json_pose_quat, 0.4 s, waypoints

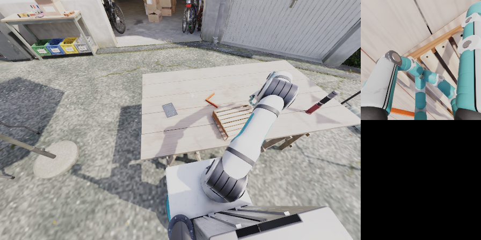R 529 -516 867, 0 0 -100, -8 100 0, 0, tips 0 -8 132, 100 -33 140, 5 7 132, -5 5 131, -98 -31 141. Base. Head -11 55. Camera 14 170 1573, 57 -11 -82, -18 -98 0
{"arm": {"position": [0.529, -0.516, 0.867], "rotation": [0.001, 0.041, -0.999, 0.000], "gripper": 0.000, "thumb": [0.000, -0.008, 0.132], "index": [0.100, -0.033, 0.140], "middle": [0.005, 0.007, 0.132], "ring": [-0.005, 0.005, 0.131], "little": [-0.098, -0.031, 0.141]}, "base": [0.000, 0.000, 0.000], "head": [-0.185, 0.954]}

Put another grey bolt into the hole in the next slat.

{"arm": {"position": [0.517, -0.516, 0.848], "thumb": [0.000, -0.007, 0.131], "index": [0.104, -0.034, 0.137], "middle": [0.004, 0.005, 0.130], "ring": [-0.004, 0.004, 0.130], "little": [-0.097, -0.031, 0.141]}}
